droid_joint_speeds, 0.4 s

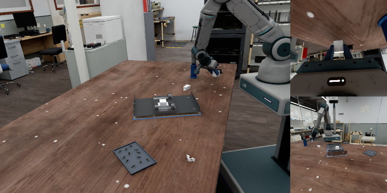R joints 11 40 -29 128 -36 41 -35, 237 -307 47, -61 -36 -71, 51 -86 0, 30. Torso joints 455. Base. Camera 805 971 497, -8 -91 -40, -99 12 -7

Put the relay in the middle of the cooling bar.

[0.00, -0.07, 0.01, 0.01, 0.01, 0.04, -0.04, 0.78, 0.000, 0.000, 0.000, 0.000]
